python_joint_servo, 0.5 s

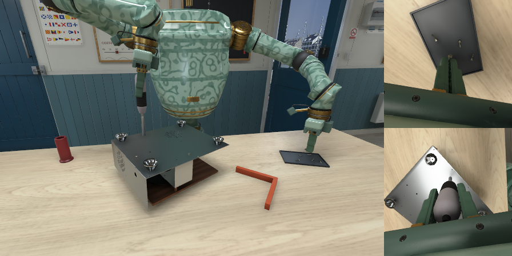R joints 116 40 -112 120 -117 106 -48, 397 -204 275, -2 -23 -97, -100 -2 2, 31. L joints 52 60 -67 89 94 -87 91, 449 395 54, 0 0 -100, -61 79 0, 2. Torso joints 354. Base. Camera 980 -120 364, -93 13 -35, 14 99 -1
right.servo_j([2.024, 0.693, -1.959, 2.100, -2.048, 1.853, -0.837])
right.gripper.move(0.031)
left.servo_j([0.903, 1.046, -1.176, 1.553, 1.645, -1.514, 1.585])
left.gripper.move(0.002)
torso.move(0.354)
base.move(0.000, 0.000, 0.000)

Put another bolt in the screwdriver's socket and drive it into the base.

right.servo_j([2.016, 0.734, -1.949, 2.134, -2.066, 1.821, -0.814])
right.gripper.move(0.021)
left.servo_j([0.901, 1.048, -1.176, 1.555, 1.644, -1.512, 1.584])
left.gripper.move(0.000)
